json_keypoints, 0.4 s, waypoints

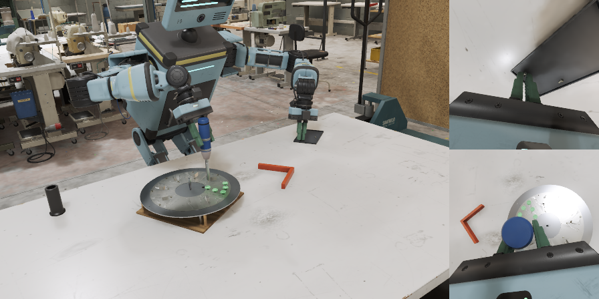R 592 -323 195, 50 0 -86, 0 -100 0, 34. L 529 234 19, 9 -24 -97, 57 81 -15, 6. Base. Camera 1489 -1026 645, -69 60 -39, 67 74 -6
{"right": {"points": [531.2, -322.5, 298.6, 591.6, -295.7, 194.8, 591.5, -349.6, 194.9]}, "left": {"points": [517.8, 263.3, 135.3, 536.4, 245.0, 17.4, 521.2, 223.7, 21.3]}, "base": [0.0, 0.0, 0.000]}

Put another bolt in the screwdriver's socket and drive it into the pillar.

{"right": {"points": [531.3, -321.8, 300.7, 591.4, -311.3, 196.9, 591.5, -331.3, 196.8]}, "left": {"points": [518.1, 263.3, 135.5, 538.6, 248.0, 17.1, 519.2, 220.8, 22.0]}, "base": [0.6, -0.4, -0.001]}
